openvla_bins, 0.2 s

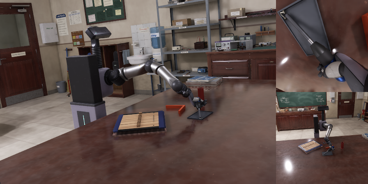R 414 63 1789, 98 5 -20, 5 87 49, 0, tips 12 50 97, 17 40 99, 4 30 99, -9 39 95. Base. Camera 526, -11 -97 -20

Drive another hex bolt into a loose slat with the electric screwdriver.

129 128 126 128 128 128 0 128 128 128 128 128 128 128 128 128 128 128 128 128 128 128
